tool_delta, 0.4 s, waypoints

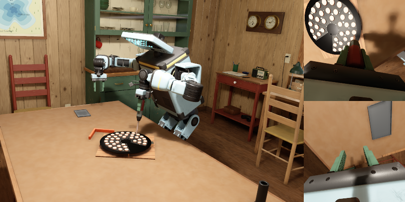R -376 547 2042, 0 100 0, -92 0 -39, 50. L -36 525 1570, -12 99 -8, 44 12 89, 32. Base. Camera 719, 2 29 96, 100 -6 0

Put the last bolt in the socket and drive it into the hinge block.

R500501500 L500499504500500500468 B500500500
